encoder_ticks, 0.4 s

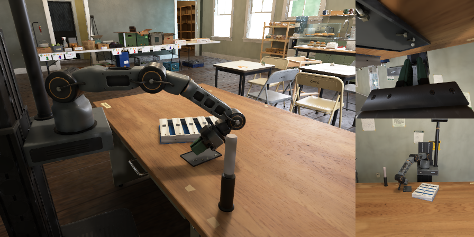R joints 24 80 45 -6 107 -9, 474 -210 56, -75 22 -62, -27 -96 -3, 13. Torso joints 510. Base. Camera 103 -921 514, 36 85 -38, 92 -39 -2
2326,2954,2561,1978,3263,1950,13,510,0,0,2048

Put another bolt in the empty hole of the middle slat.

2328,3019,2481,1979,3300,1971,13,510,0,0,2048
